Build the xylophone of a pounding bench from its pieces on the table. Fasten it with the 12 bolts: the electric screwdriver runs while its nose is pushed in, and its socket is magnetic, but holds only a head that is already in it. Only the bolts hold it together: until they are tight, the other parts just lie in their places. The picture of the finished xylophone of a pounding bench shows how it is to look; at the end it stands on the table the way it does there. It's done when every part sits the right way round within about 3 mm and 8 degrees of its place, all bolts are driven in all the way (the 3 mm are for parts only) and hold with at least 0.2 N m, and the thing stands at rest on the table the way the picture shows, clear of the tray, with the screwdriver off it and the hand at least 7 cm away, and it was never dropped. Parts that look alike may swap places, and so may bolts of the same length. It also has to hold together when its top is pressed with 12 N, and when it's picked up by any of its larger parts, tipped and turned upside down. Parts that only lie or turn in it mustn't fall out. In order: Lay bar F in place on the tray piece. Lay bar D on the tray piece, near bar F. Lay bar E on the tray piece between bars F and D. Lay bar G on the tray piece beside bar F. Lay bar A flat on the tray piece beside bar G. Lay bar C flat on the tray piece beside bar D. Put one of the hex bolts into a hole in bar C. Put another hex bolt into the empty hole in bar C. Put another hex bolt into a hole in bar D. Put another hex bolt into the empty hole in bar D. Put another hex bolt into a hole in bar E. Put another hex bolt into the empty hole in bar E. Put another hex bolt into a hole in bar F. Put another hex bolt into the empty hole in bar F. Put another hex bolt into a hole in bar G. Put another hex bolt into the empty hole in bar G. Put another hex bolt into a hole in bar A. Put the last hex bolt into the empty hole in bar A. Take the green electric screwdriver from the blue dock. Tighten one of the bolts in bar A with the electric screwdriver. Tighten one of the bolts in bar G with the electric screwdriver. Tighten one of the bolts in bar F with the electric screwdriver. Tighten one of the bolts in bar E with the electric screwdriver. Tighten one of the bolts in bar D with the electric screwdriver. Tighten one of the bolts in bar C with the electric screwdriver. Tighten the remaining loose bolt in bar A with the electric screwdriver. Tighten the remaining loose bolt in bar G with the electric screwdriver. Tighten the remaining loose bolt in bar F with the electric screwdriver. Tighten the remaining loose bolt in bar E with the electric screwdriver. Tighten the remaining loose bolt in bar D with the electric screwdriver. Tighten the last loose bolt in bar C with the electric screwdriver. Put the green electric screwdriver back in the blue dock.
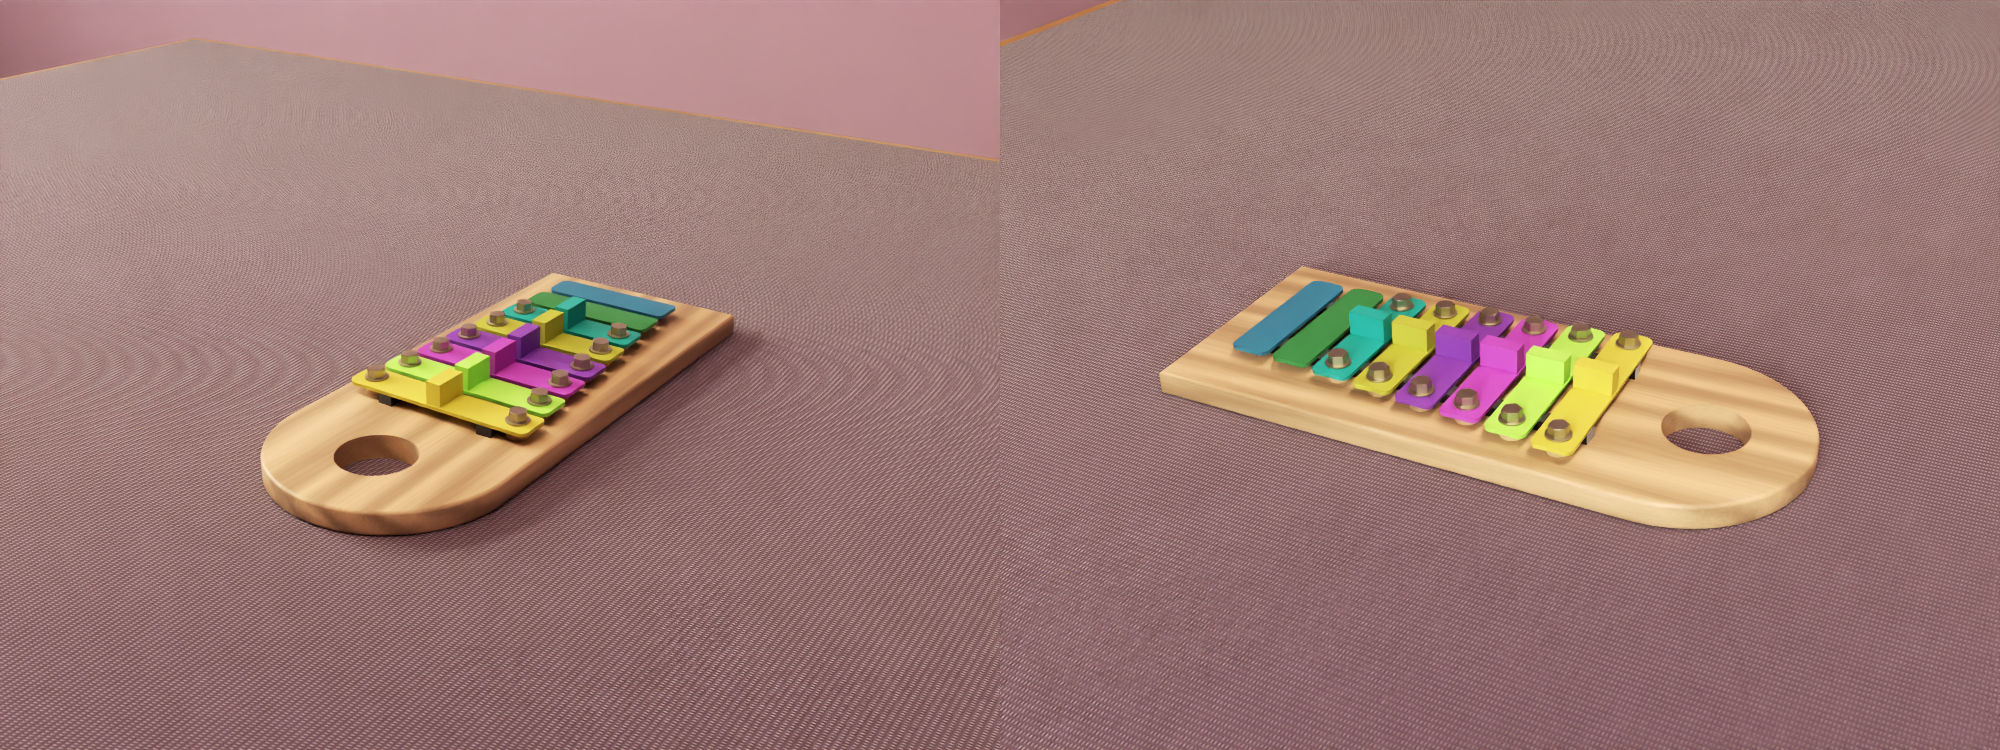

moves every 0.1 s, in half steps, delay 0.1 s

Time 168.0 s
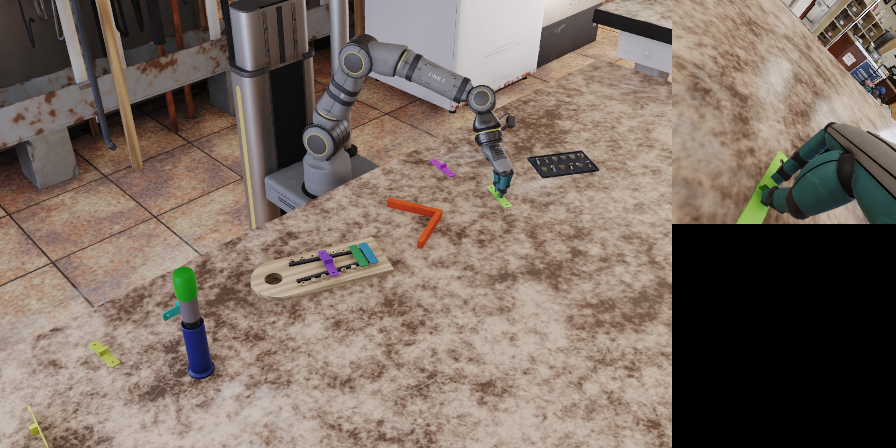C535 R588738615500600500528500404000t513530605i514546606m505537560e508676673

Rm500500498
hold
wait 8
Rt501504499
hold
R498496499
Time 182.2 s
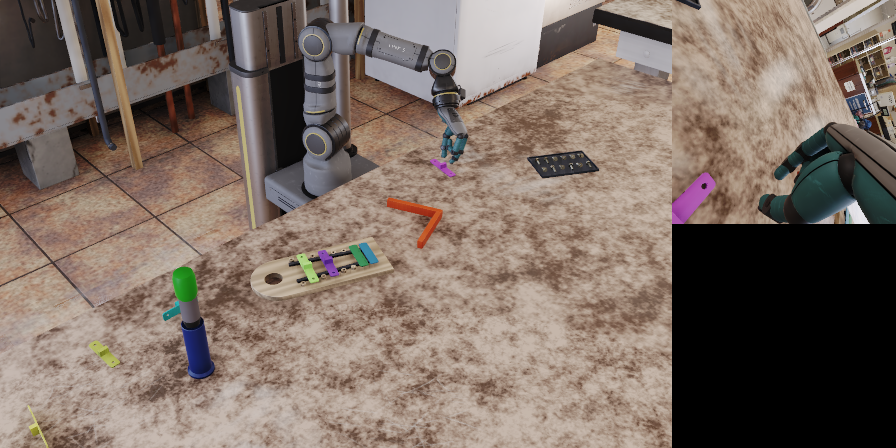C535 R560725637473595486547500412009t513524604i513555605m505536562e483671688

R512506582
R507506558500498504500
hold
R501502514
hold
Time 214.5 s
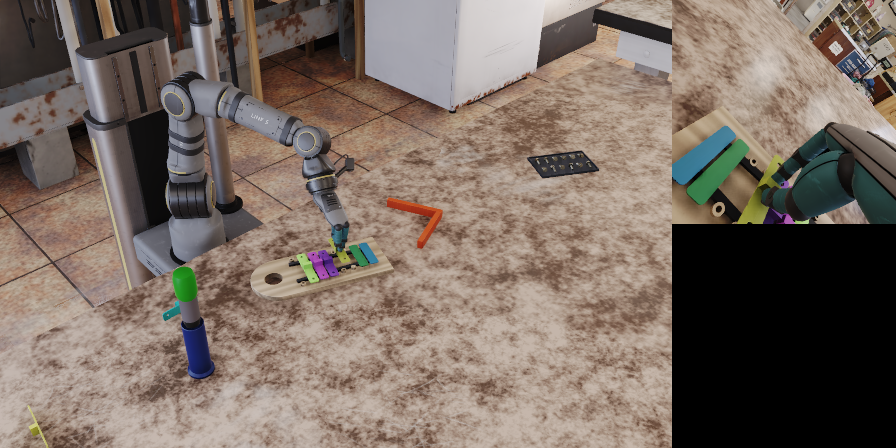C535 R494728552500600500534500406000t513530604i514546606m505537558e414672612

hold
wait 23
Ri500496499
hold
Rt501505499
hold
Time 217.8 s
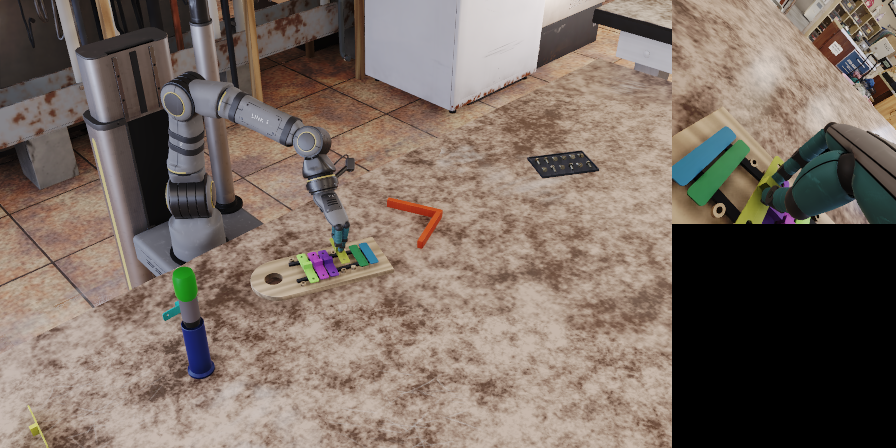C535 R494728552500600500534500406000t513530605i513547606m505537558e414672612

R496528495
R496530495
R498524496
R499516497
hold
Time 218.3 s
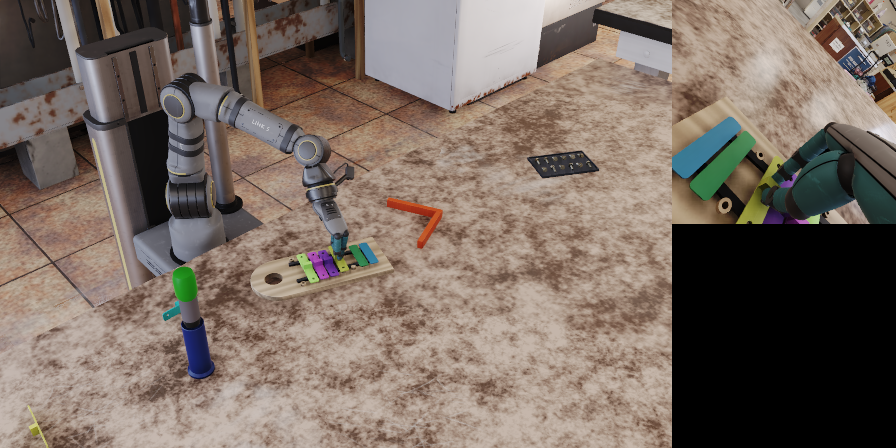C535 R494733551499600501534501406000t513530605i513547606m505537558e414672610

R500506500
R500502500
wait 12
Rt500503499i500497499
Rt500501500i500499500
Rt500499500i500501500
Rt500498500i500501500
Rt500498500i500502500
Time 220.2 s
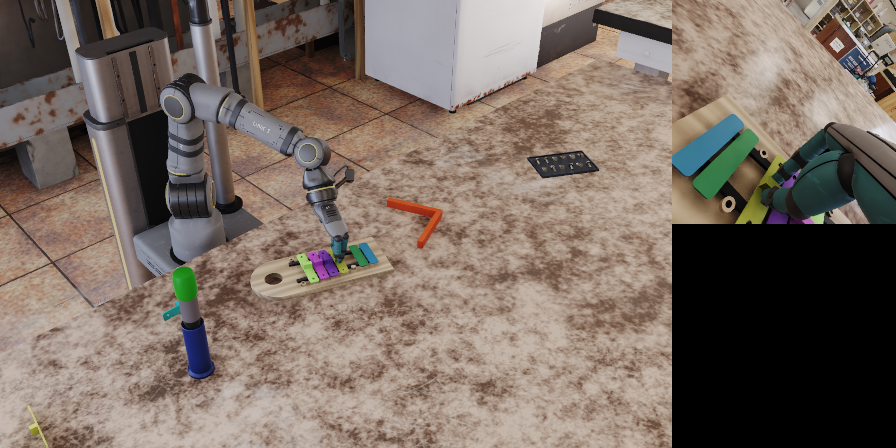C535 R494734551499600501534501406001t513528605i513548606m505537558e414672610

Rt500497500i499503500
Rt500495500i499508499m500500501
Rt500496500i499509499m500500502
Rt500498500i499508499m500499503
Ri500503500m500500502
Ri500499500m500500502
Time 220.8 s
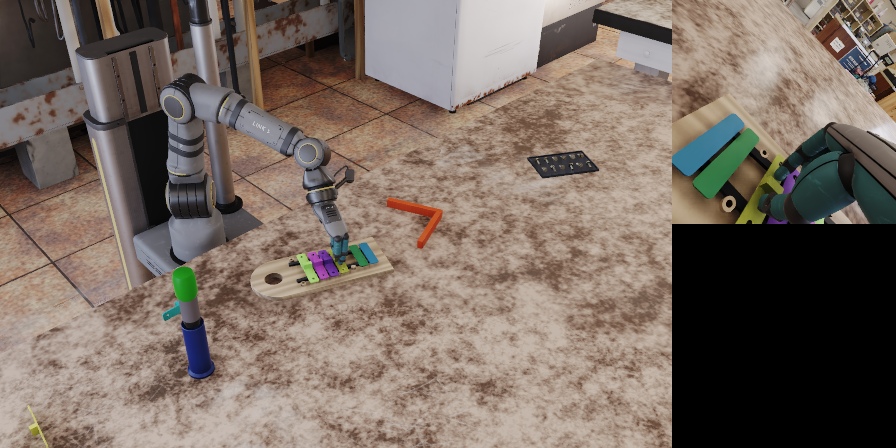C535 R494734552499600501534501406010t513524605i512556605m506536560e414672610

hold
Rt500504499
Rt500505499i500498500m500500499
Rt500500499i500499500m500500501
Rt500498500
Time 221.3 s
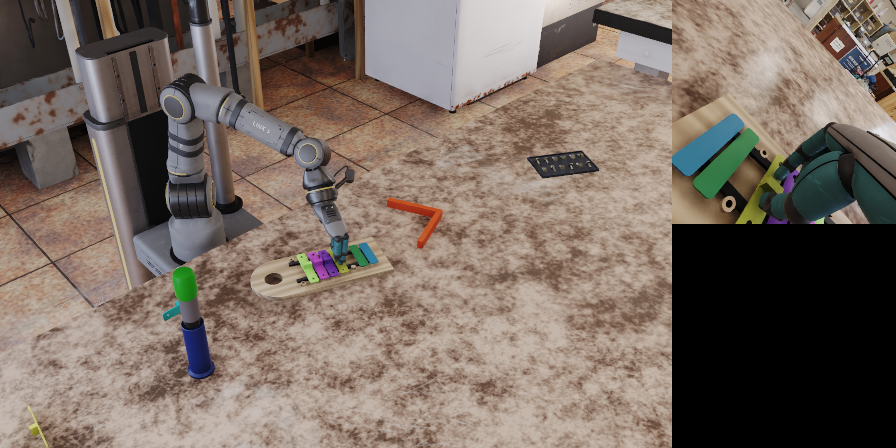C535 R494734551499600501534501406006t513527604i513555605m506536561e414672610

hold
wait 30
R499496497
R499492497
R496482495500502500500
R490474489499504497500
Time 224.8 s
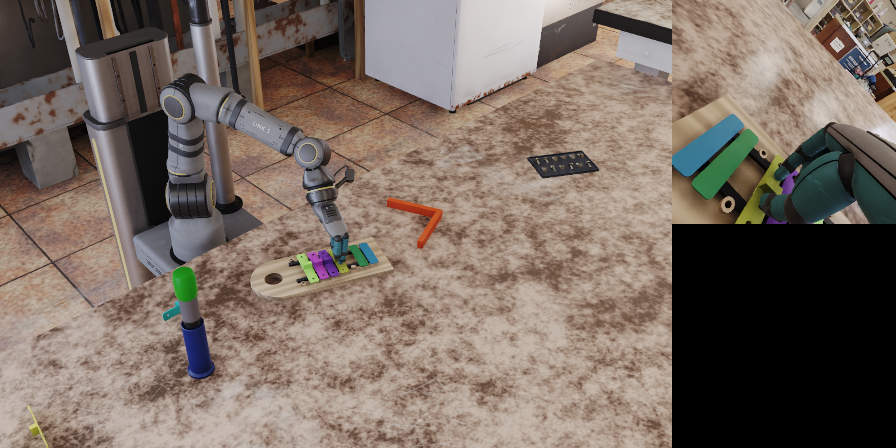C535 R494734551499600501534501406008t513525604i513554605m506536562e414672610

R478468475501510494500t500499500i500501500
R460466458503514490500
R440468436505522484500
R424472417505526480500
R410478404505532475500
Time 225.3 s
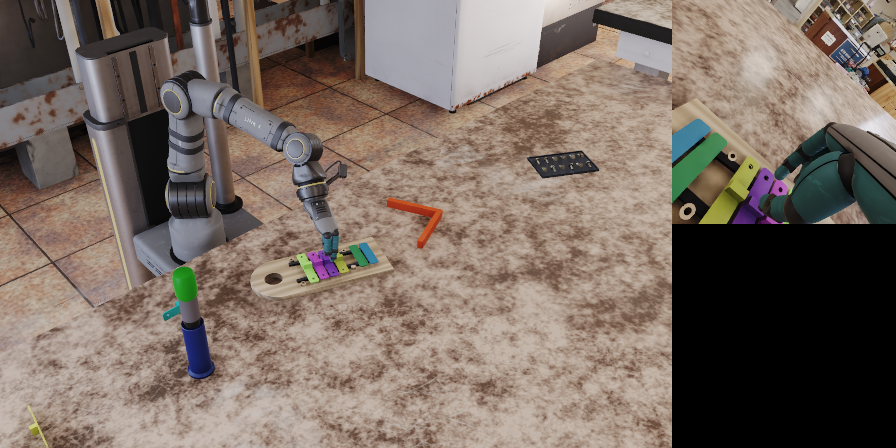C535 R489728546504600502527501404009t512524604i513555605m506536562e413671614

R402482399504534474500
R396486401502534473500
R392490408501534475500
R387492416499534474500
R379496425499536474500
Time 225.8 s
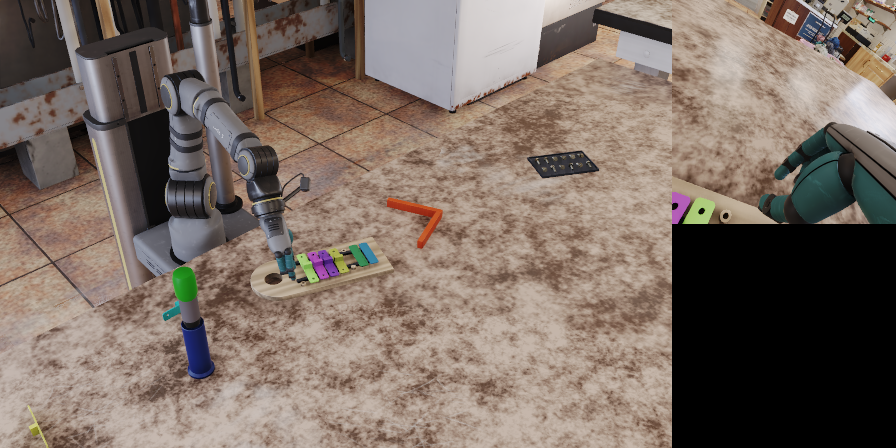C535 R470724526522597502504501400009t512524604i513555605m506536562e412671616

R373498436498536473500
R370500441497534475500
R370500445494534475500
R370502445494534475500
R367502446494536475500
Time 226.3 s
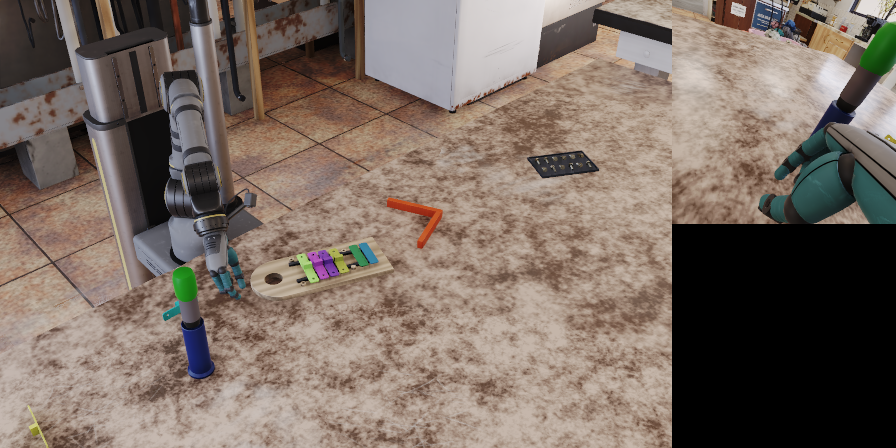C535 R445724513540591493480501402009t512524604i513555605m506536562e410671618

R368502449491534476500
R367504458491534476500
R366506467488534477500
R363508479488534477500
R362508490487534478500
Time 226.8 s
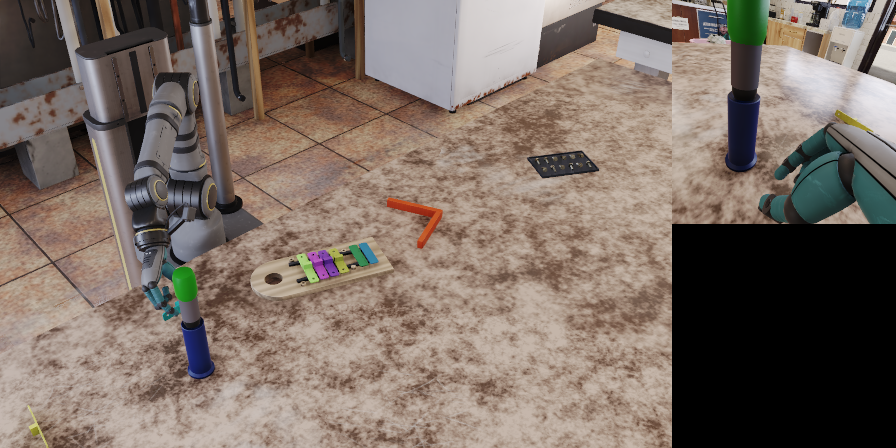C535 R419724503552582477458501409009t512524604i513555605m506536562e408671615

R359510497486534480500
R359510502486534480500
R365510503485532482500
R379508504486530485500
R400506503488524488500
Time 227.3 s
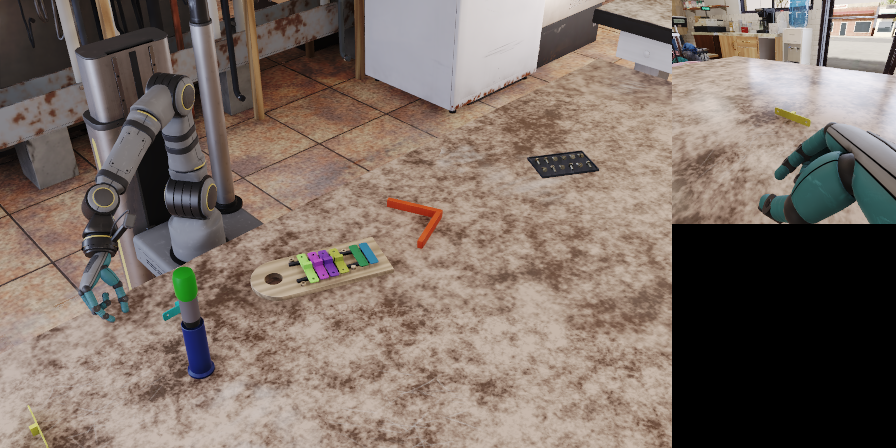C535 R388725501555570455436501423009t512524604i513555605m506536562e404671613

R426506503492518490500
R452504502494512494500
hold
hold
hold
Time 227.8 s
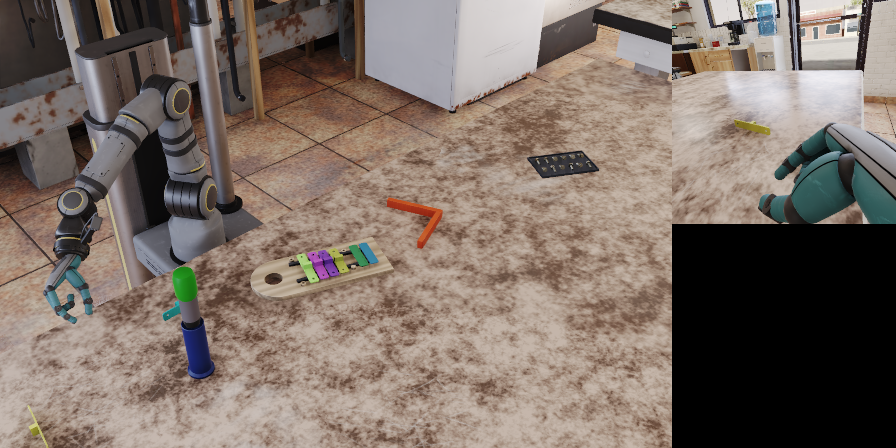C535 R376726502554565446429500430009t512524604i513555605m506536562e403671611

hold
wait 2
B500502500
B500510500
B500524500
B500539500
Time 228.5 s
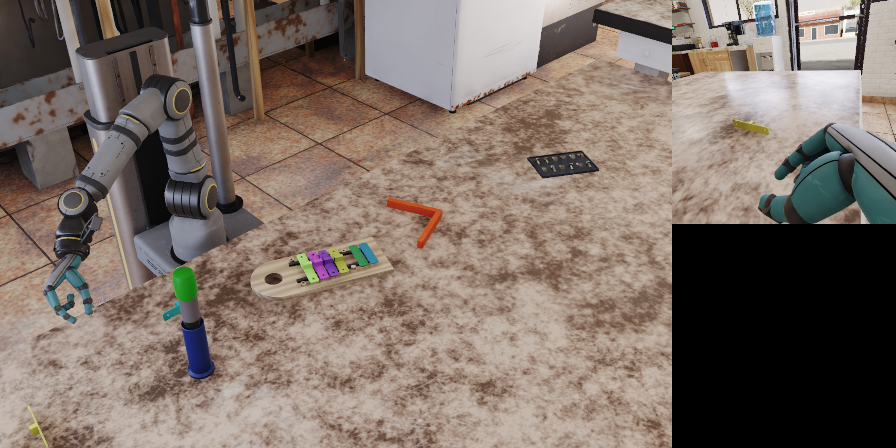C535 R376726502554564446428501430009t512524604i513555605m506536562e404671612

R503498502 B501550500
B501556500
B500558500
B500556501
B500549501
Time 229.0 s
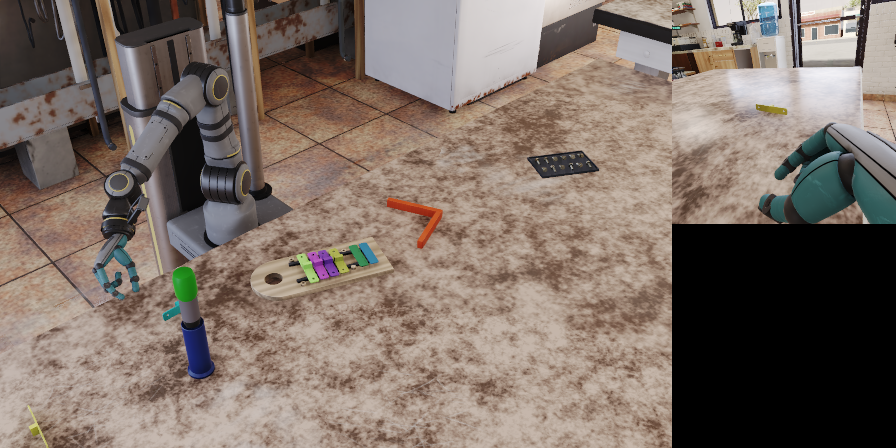C535 R396726519554564446429500430009t512524604i513555605m506536562e424671629

B501538500
B501525500
hold
hold
hold
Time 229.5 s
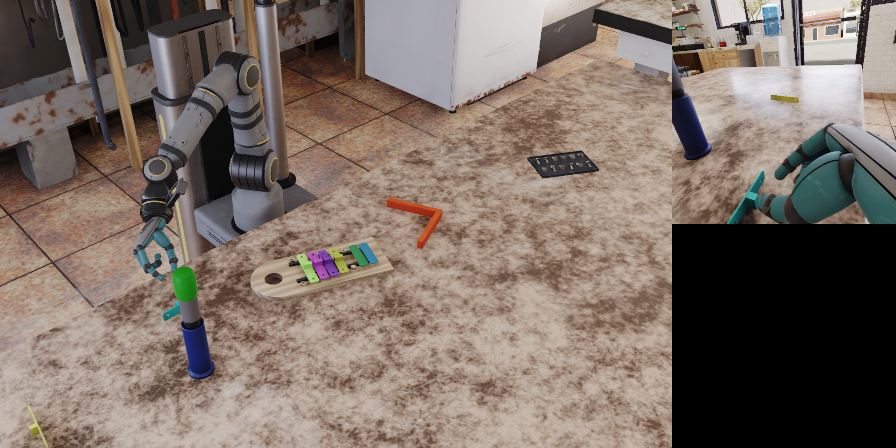C535 R410726531554564446429500430009t512524604i513555605m506536562e437671640

hold
hold
hold
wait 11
R498502499
R498506499
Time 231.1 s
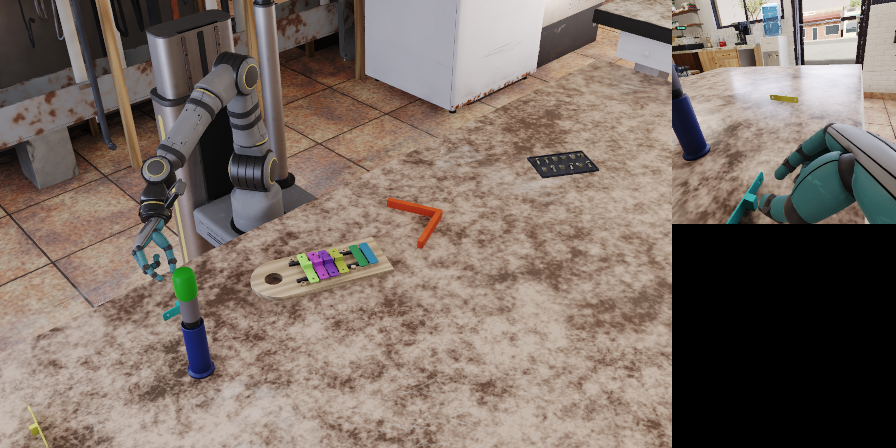C535 R410726530554564446429500430009t512524604i513555605m506536562e437671640

R497510498
R497514498
R497514498
R498512499
R498506499
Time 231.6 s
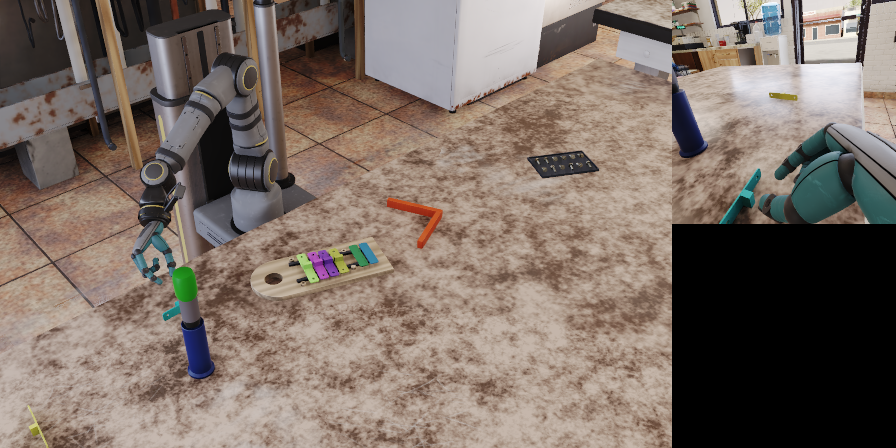C535 R409729530554564446429501430009t512524604i513555605m506536562e437671639

hold
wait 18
R502504497
R506510490500502500500
R514520480
R524530468500502500500
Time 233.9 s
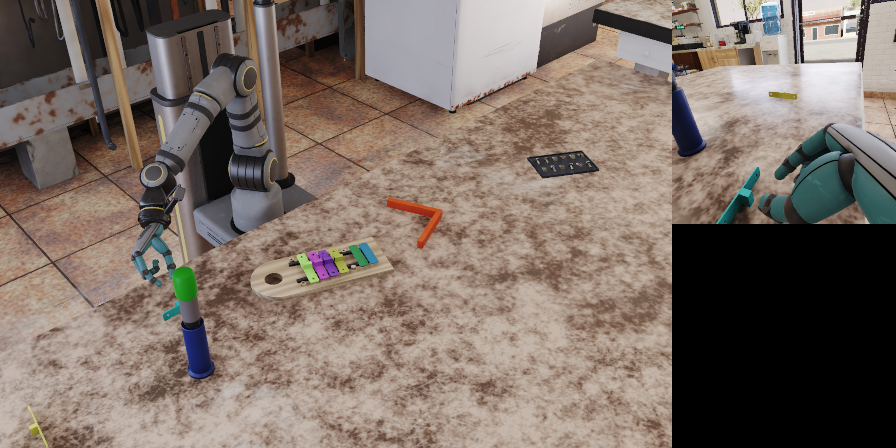C535 R409730530554564445428500430009t512524604i513555605m506536562e437672638

R527538463
R526542464500502500500
R519538472
R512530484
R505520491
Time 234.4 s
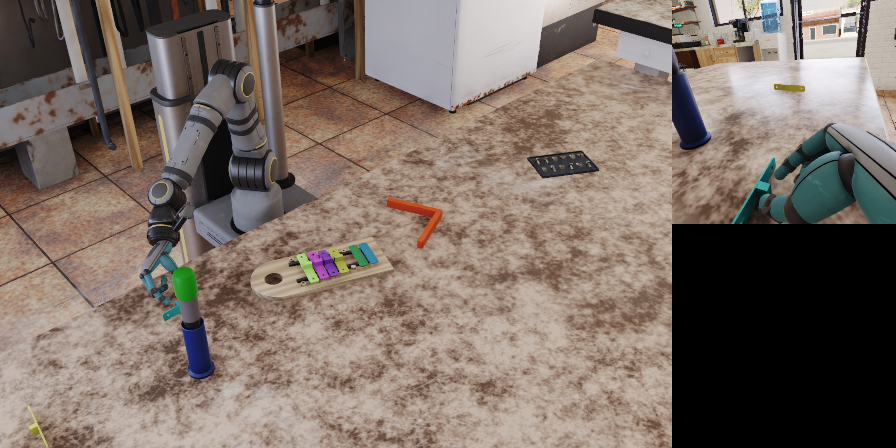C535 R414737524553564445428501431009t512524604i513555605m506536562e436673632

hold
hold
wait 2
Rt500501500i500499500
Rt500504500i500496500
hold
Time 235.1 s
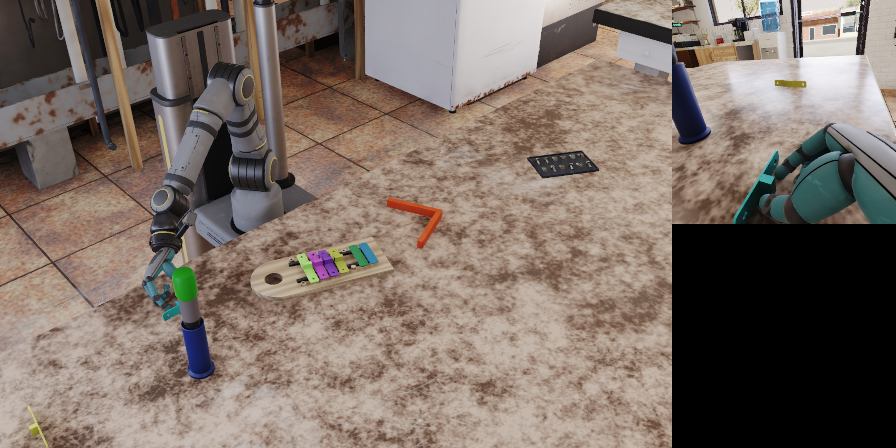C535 R414739523553564445427500431009t512524604i513555605m506536562e436673630

Rt500504500i500496500
Rt500503500i500496500
Rt500503500i500496500
Rt500503500i501495500
Rt500504500i501495500
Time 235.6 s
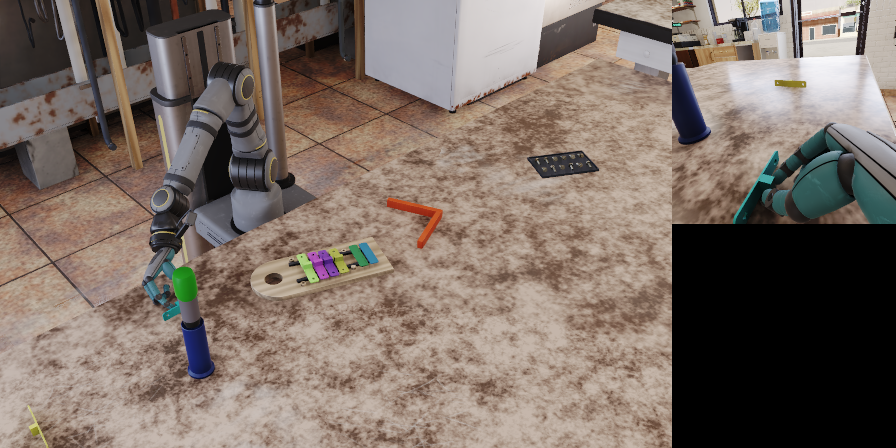C535 R414739523553564445427500431000t513530604i513549605m506536562e436673630

Rt500501500i500498500
R503500499t501505498i501495498m500500498
Rm500500497
Rt500507498i501493498
Rm500500497
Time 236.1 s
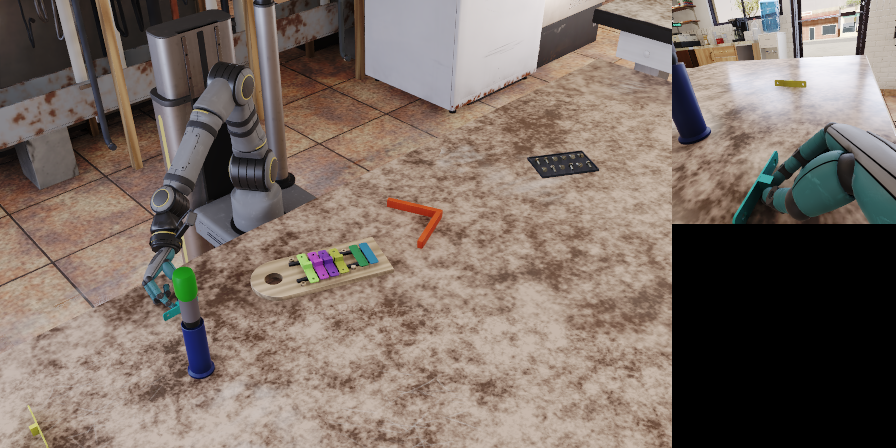C535 R414739523553564445427500431000t513531604i514547605m506536561e436673630

Rm500500497
Rt501506499
Rm500500498
Rm500501498
Rt501506498
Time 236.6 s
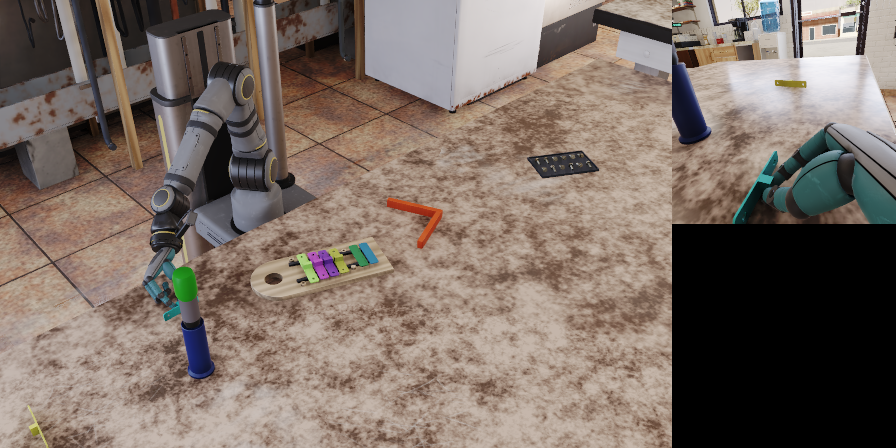C535 R414739523553564445427500431000t513531605i513547606m506536557e436673630

hold
R501496498
R501492498
R504480500502498501500
R512466503502496504500
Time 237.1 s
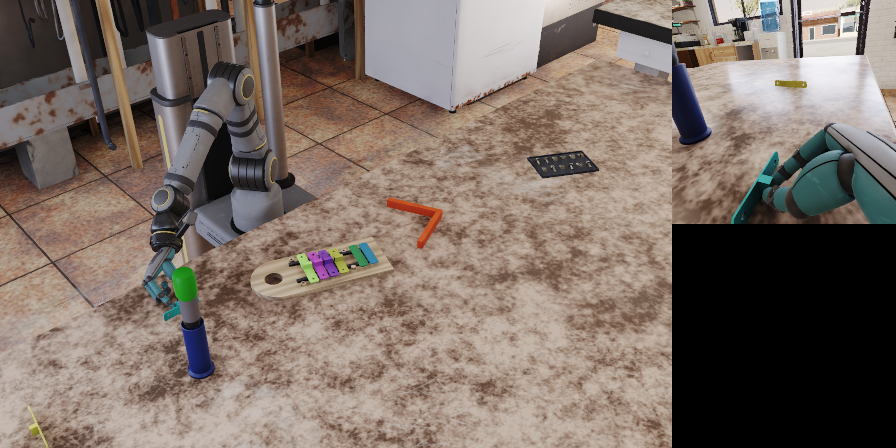C535 R414739523553564445427500431000t513531605i513547606m506537556e436673630

R525452505508490510500
R539440509512486514500
R552436515518480520500
R561442518522476525500
R569454520525474529500
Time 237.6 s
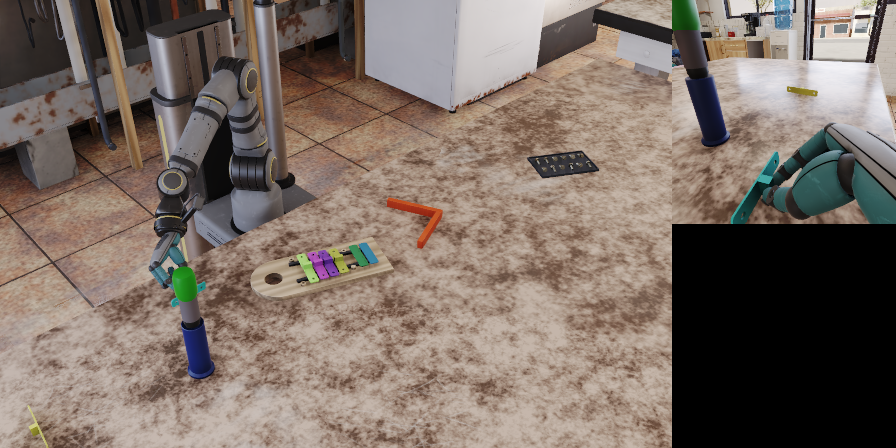C535 R421728525552572455434500425000t513531605i513547606m506537556e438672638

R571470522524474533500
R573482523523472535500
R573490523522472537500
R574494524521472536500
R575496522520472537500
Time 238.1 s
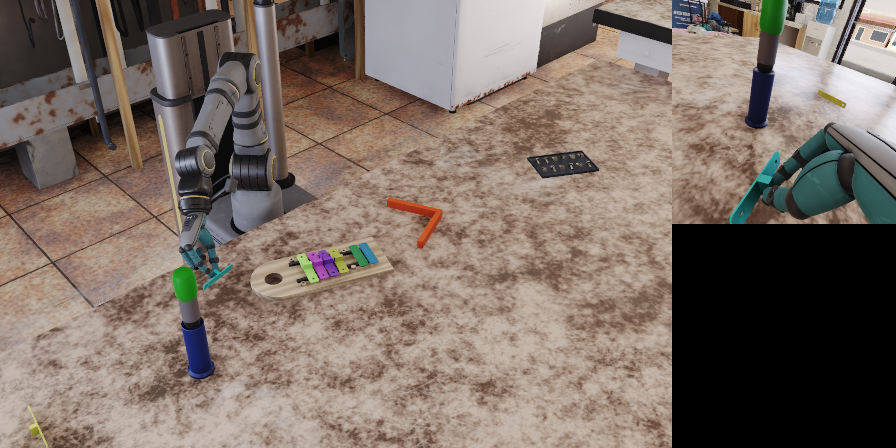C535 R436724530540589477450500413000t513531605i513547606m506537556e440671641

R577498523518472536500
R579496524517470538500
R579498524514470539500
R579498524512470538500
R576500525511472539500
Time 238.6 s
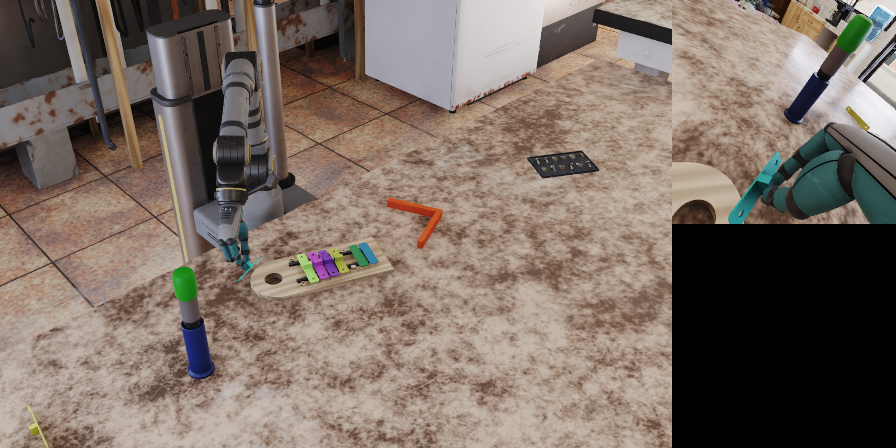C535 R451724536518598494469500405000t513531605i513547606m506537556e442671642

R578500526510472538500
R579500524509472540500
R579500524507470539500
R484500495500506493500
hold
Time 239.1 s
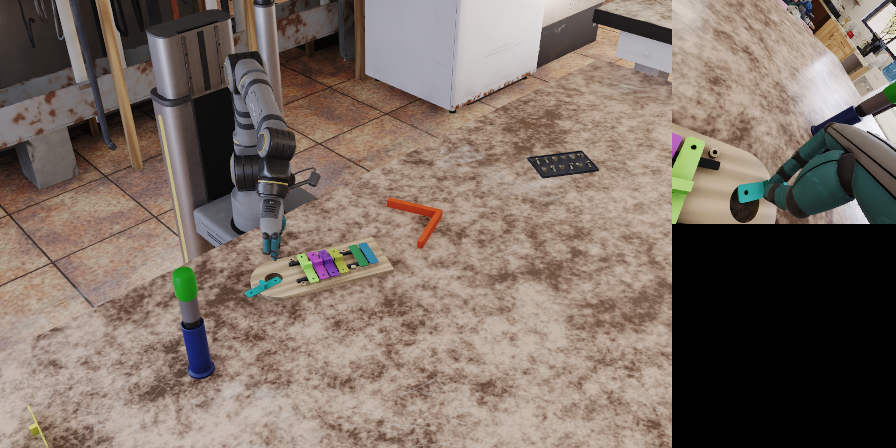C535 R464724540493600501487500401000t513534604i514543605m506537555e443671640

R451498485
hold
hold
hold
hold
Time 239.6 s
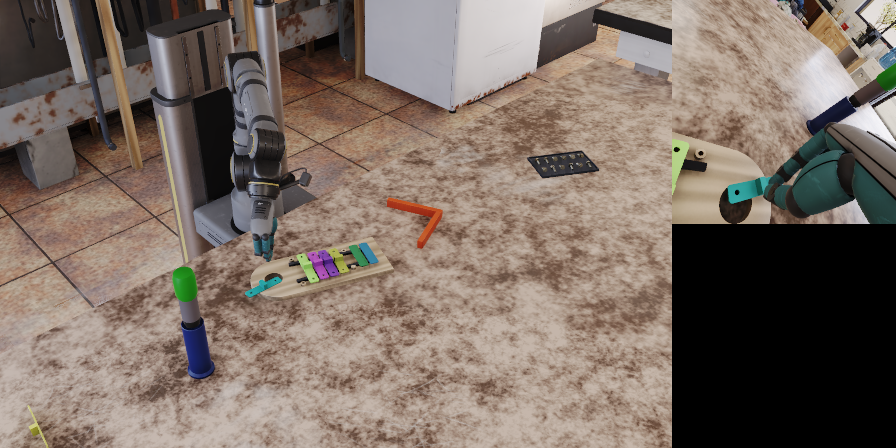C535 R459724539502600500480500402000t513534604i514543605m506537555e442671641

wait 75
R499500497500502500500t500501499i500499499m500500501
R499500497500508500500t500496500i500505500m500499504
R499502495500516500500t500491501i499510501m500500505
R497502493500524500500t500491501i499511501m499501503
R496502491500534500500m500500502
R497502489500542500500m500500502
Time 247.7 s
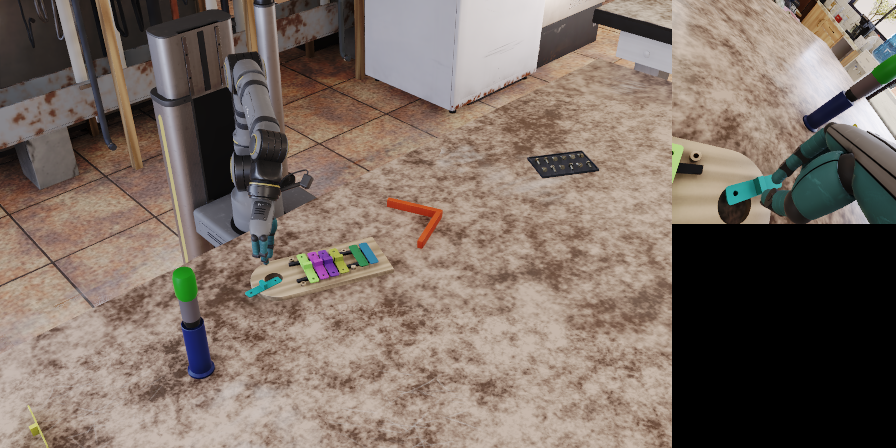C535 R459724538502600500471500404007t513526604i513553605m505537560e443671639

R496502488499548502500
R497502486499550502500m500500501
R494502487501550503500
R495502485502548501500
R494502487502546501500
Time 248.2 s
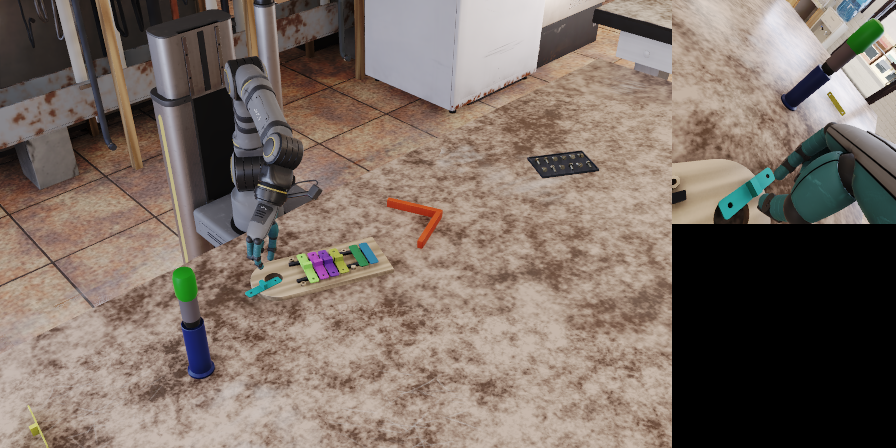C535 R458724536501600500441500419010t513524604i513555605m505537562e444672632

R496504488500542500500
R496502491499534502500
R497502493500524500500
R498500496500516500500
hold
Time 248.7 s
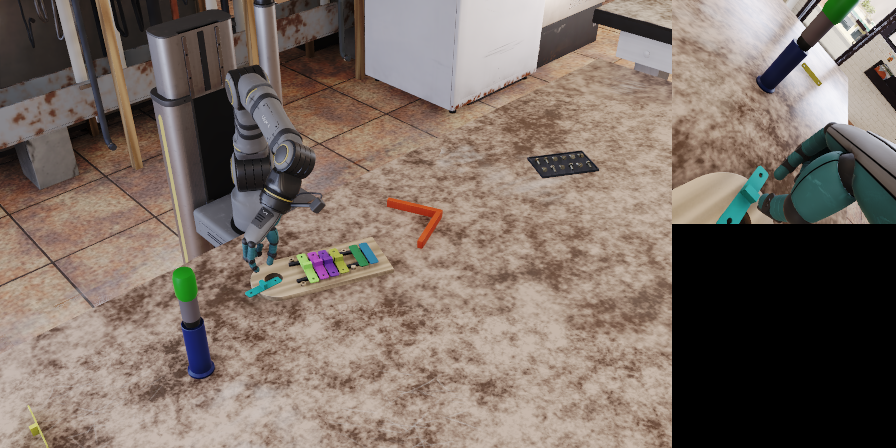C535 R457725534501600500423500436010t513524604i513555605m505537562e445674626

hold
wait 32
R501502498
R499510497
R498520496502498501500
R493532496
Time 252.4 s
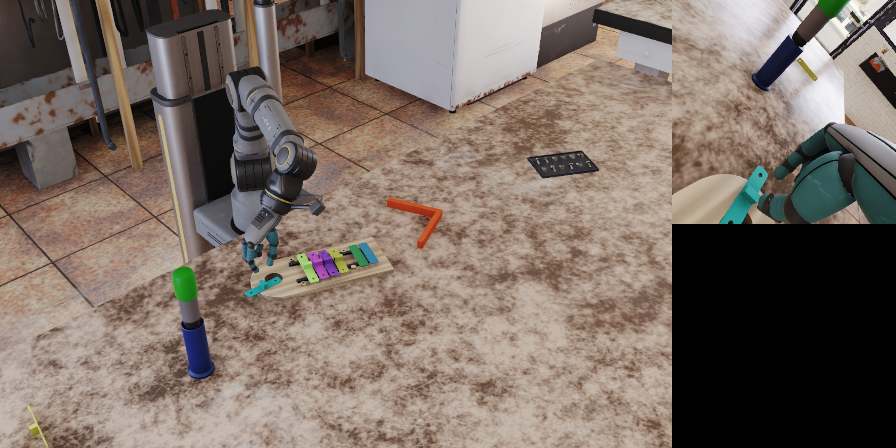C535 R457726534501600500421500438010t513524604i513555605m505537562e446674625

R493540496
R493542496
R498538496
R499530497
R501520498
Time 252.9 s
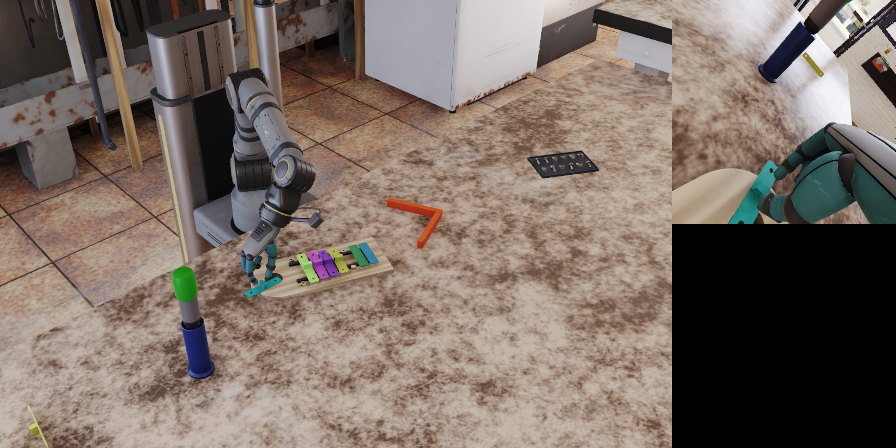C535 R456733533500600500422500438010t513524604i513555605m505537562e446675623

hold
hold
hold
Rt500501500i500499500
Rt499505500i500495500
hold
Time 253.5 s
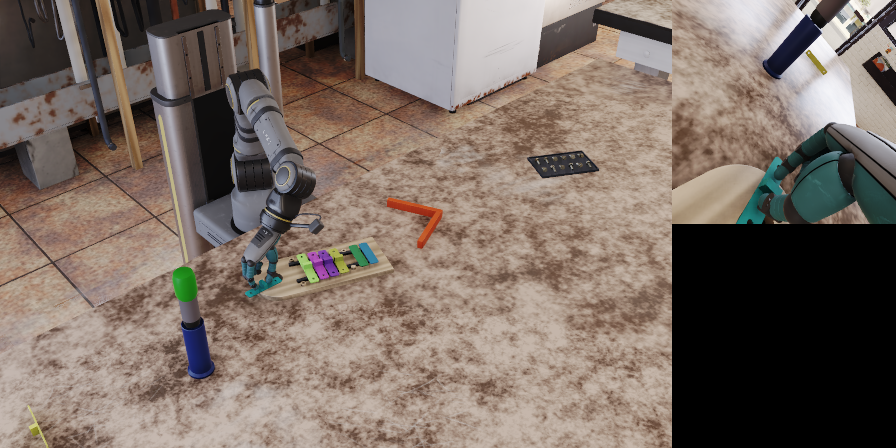C535 R456735533500600500422500438008t513525604i513554606m505537562e446675623

Rt499504500i500494500
Rt500504500i500494500
Rt501504500i501494500
Rt500505500i501494499
Rt501503499i501496498
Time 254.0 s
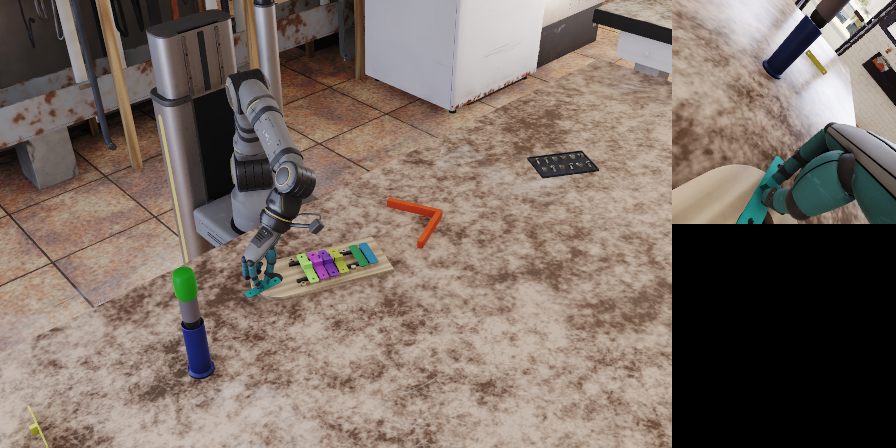C535 R456735533500600500422500438000t513530605i513547606m505537562e446675623

Rt501504498i501495498m500500498
Rm500500497
Rt500504499
Rm500500498
hold
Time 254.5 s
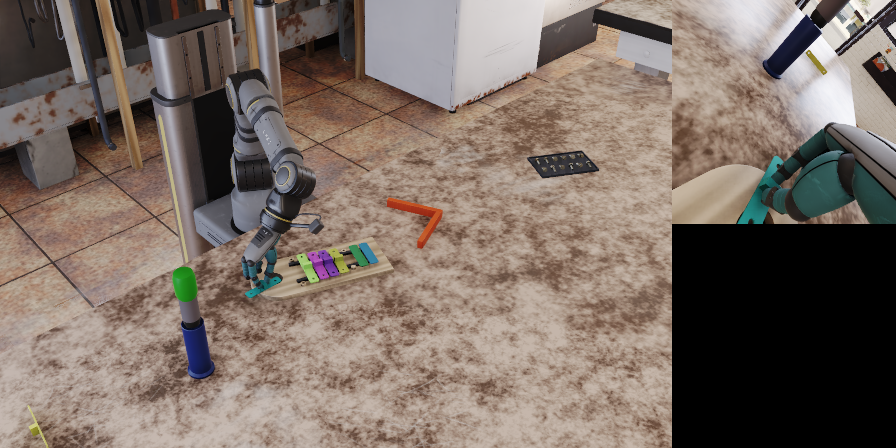C535 R456735533500600500422500438000t513530605i514547606m505537559e446675623

Ri500496499
hold
hold
Rm500500499
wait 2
R500498500
R500492500
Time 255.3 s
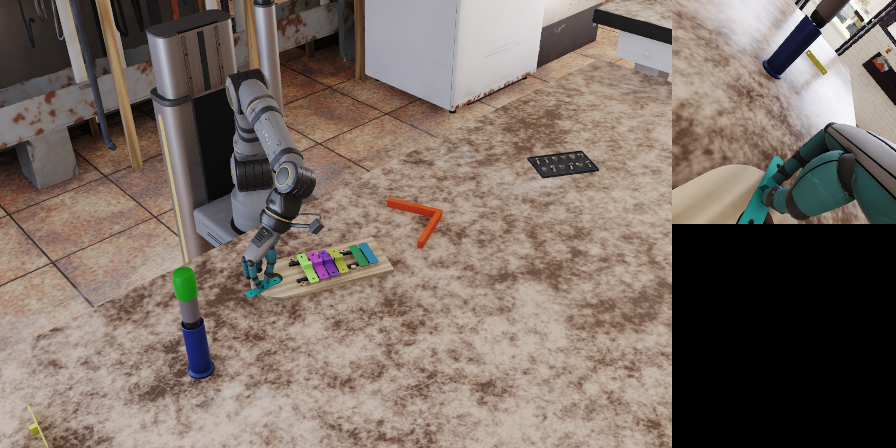C535 R456735533500600500422500438000t512530605i513547606m506537557e446675623

R502484501500498500500
R508476502500494500500
R515470506500488500500
R526466511500478500500
R536464517500470500500
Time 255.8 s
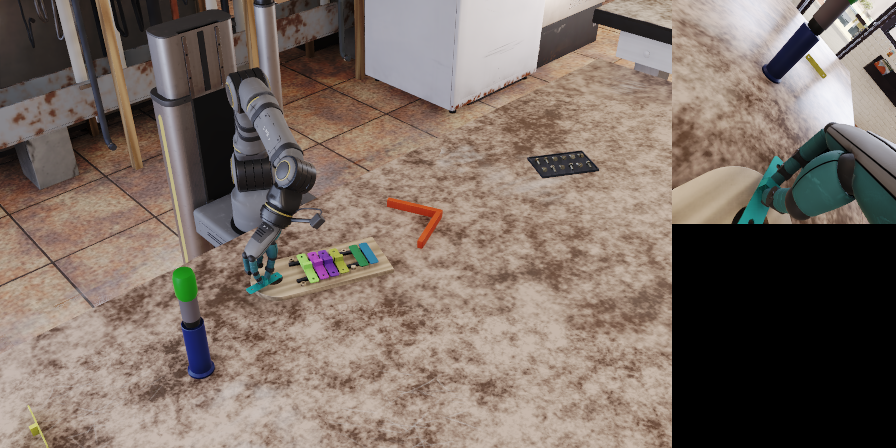C535 R458731534500600500424500435000t512530605i513547606m506537557e446674626

R546468521500462500500
R553476525500456500500
R556482524500452500500
R559488526500452500500
R559494526500452500500
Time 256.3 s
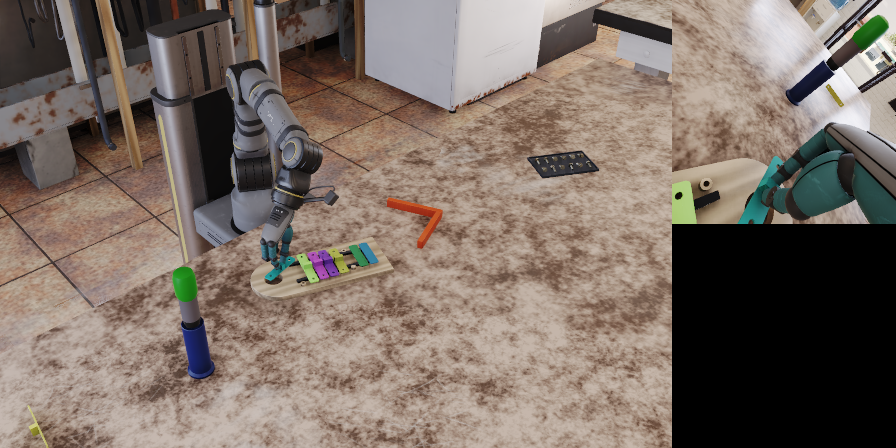C535 R466726538500600500443500418000t512530605i513547606m506537557e445673631

R559498526500452500500
R559500526500450500500
R559498526500450500500
R558498528501452498500
R556498527501452498500
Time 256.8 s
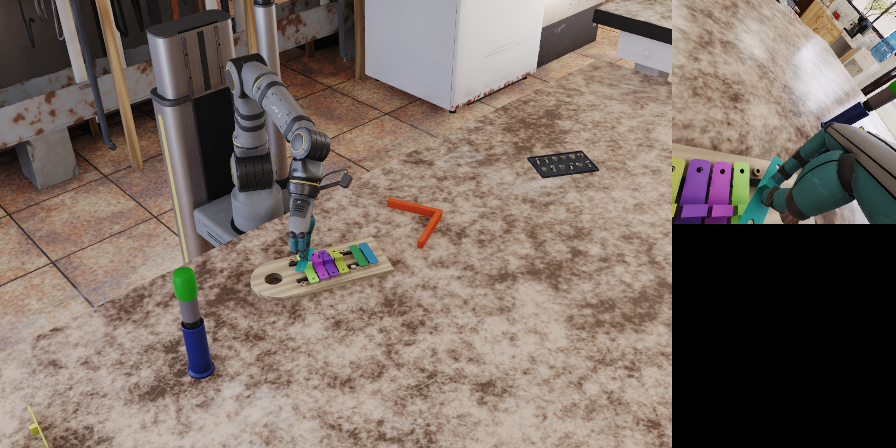C535 R479726544500600500478500403000t512530605i513547606m506537557e444671639

R556500527501452498500
R556502527498450499500
R558506528498450499500
R556508527500452500500
R551510524500458500500
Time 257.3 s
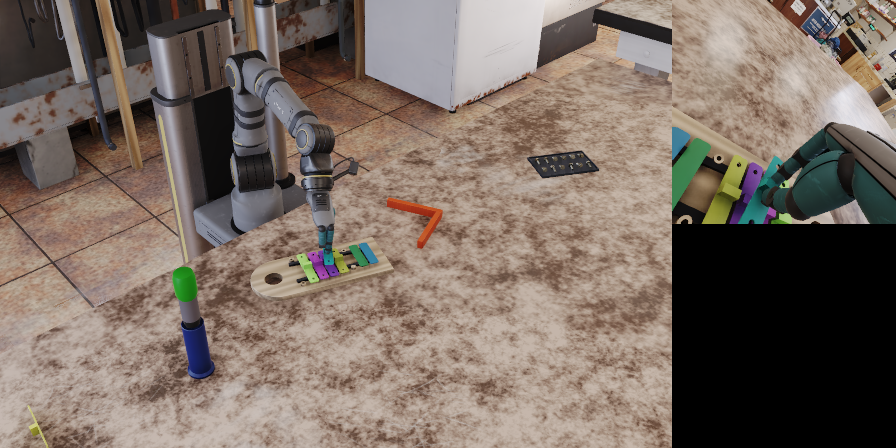C535 R490726549500600500509500400000t512530605i513547606m506537557e444671642

R543510518501464498500
R531508514501472498500
R523504509501482498500
R511502504500490500500
hold
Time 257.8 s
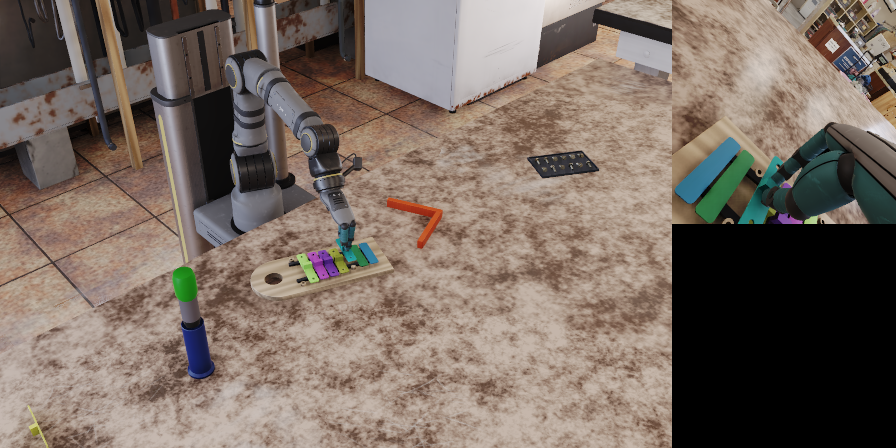C535 R498728553501600500533500406000t512530605i513547606m506537557e444671642

hold
hold
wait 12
R500504500
R502512501
R502522501501502498500
